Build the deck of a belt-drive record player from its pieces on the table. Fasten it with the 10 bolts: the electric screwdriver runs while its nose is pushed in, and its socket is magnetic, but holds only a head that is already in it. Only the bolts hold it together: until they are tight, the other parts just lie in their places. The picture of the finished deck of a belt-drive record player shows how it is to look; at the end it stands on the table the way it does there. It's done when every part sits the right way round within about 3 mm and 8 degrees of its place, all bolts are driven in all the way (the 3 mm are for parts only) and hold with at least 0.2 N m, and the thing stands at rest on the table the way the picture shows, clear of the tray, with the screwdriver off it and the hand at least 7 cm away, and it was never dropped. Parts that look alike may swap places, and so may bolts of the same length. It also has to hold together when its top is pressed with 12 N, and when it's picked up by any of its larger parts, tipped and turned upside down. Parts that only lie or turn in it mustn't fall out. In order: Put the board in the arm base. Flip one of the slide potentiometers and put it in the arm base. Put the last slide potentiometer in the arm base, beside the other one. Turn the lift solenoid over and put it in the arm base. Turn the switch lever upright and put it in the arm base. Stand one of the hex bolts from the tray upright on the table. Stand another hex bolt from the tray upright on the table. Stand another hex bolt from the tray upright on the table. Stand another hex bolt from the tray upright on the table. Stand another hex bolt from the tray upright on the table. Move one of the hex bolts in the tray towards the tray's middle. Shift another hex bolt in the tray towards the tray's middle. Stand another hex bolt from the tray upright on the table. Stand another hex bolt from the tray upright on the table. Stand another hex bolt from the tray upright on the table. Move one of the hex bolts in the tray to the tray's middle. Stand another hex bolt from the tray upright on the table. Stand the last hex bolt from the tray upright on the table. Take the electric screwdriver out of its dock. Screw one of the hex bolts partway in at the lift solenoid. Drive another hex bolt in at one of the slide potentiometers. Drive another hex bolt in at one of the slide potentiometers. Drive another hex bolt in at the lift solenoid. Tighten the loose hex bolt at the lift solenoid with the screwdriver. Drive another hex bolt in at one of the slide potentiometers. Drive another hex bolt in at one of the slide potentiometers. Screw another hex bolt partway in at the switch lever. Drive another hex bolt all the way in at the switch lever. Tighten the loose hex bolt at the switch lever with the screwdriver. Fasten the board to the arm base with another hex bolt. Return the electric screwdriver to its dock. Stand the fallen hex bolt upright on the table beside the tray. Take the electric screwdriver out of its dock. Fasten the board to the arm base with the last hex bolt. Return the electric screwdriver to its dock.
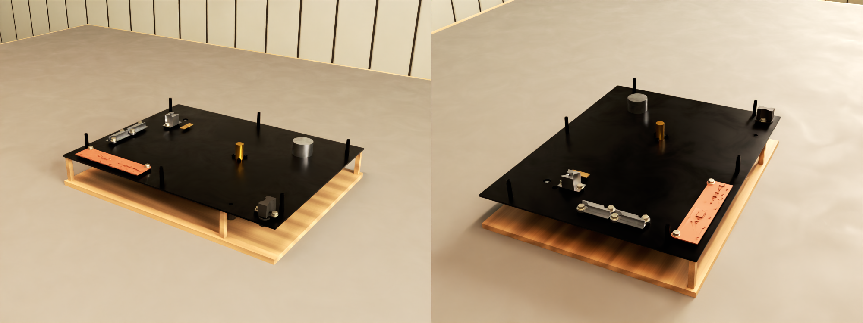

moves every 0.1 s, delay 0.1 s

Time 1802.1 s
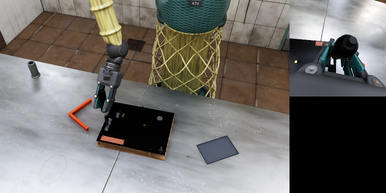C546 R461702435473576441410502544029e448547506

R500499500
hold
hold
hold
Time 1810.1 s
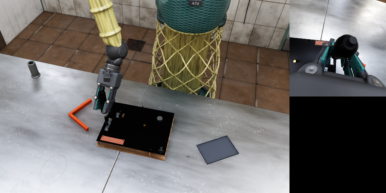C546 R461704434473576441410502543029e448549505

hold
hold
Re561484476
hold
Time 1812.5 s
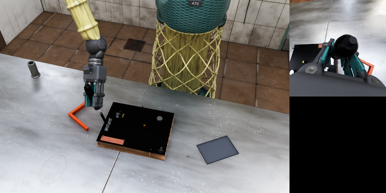C546 R451703439494571429415534541029e418558528

hold
hold
hold
hold
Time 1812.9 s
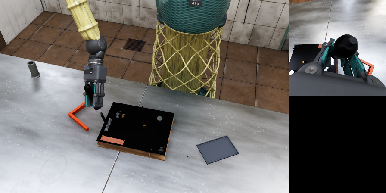C546 R451703439494571429415534541029e418558528

hold
hold
hold
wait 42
R503495500501500502500
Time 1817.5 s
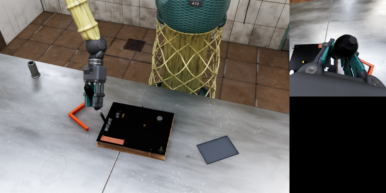C546 R451703439494571429415534541029e418558528

R507488498503500505500
R511481496505500508500e543466480
R514477495506500511500e552463478
R515477495505500510500
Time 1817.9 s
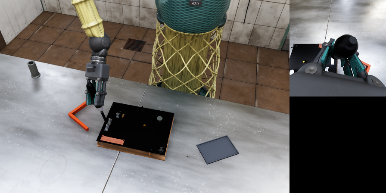C546 R454698438489573433413525542029e428550524

R514481495503499506500
R521485492501496503500
R532487487500494503500
R543490484500492504500
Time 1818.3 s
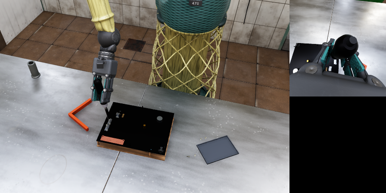C546 R462691435485574435409516539029e445539518

R549493482500491504500
R550495482500490504500
R548497483500490503500
R547500484500490503500
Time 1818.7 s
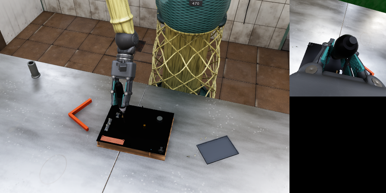C546 R482688427489574433404510527029e463535508

R549502484500490503500
R550503483501490503500
R549505484501490502500
R548506484500490502500
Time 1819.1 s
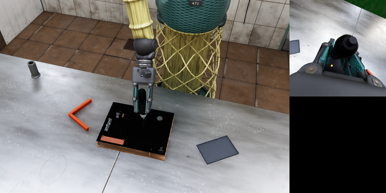C546 R503690419495574433401505513029e481536500

R548506484500489501500
R548507483501490501500
R547508484501490501500
R546511484500490501500e523515485
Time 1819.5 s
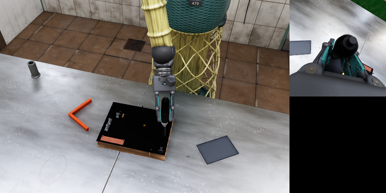C546 R524693412503575434400503498029e495539493

R544513484500490501500
R542515484501490500500
R542516486501491500500
R537516488501492500500
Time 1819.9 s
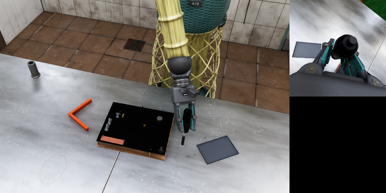C546 R542700405512576436401502484029e506546486

R528514491500494500500
R517513493500496500500
R508511496
R504508499500499499500
